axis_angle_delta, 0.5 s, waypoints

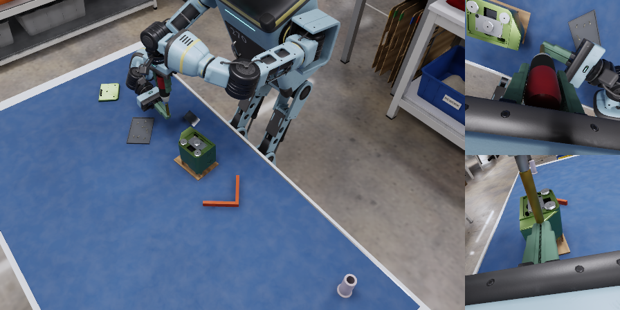R 502 0 172, -4 97 -23, 100 4 -1, 1. L 502 12 328, 0 0 -100, 21 -98 0, 37. Base. Camera 1018 1024 1329, -40 -48 -78, -78 63 1

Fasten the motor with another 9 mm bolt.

right position: 0.0 0.0 0.0; rotation: 0.96 -0.28 -0.07 0.1; gripper: 1.4
left position: 0.0 0.0 0.1; rotation: 0.65 -0.05 -0.76 0.1; gripper: 2.7
base: 0.0 0.0 0.0
